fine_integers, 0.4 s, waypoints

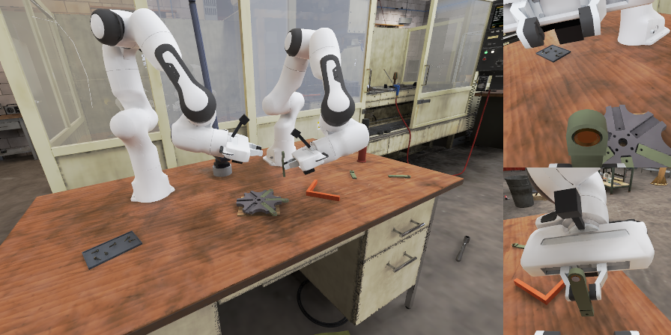R 463 -26 242, 41 88 -26, 91 -42 0, 34. L 500 64 180, -41 -85 -32, -86 48 -17, 17. Camera 1143 -393 473, -84 42 -35, 47 88 -6
46340,-2590,24228,-17551,-11188,-13408,3384,50017,6436,17974,9075,-17775,8652,1717

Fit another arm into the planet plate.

46345,-2629,24253,-17550,-11177,-13410,3384,49229,2866,19297,10255,-16118,7855,0
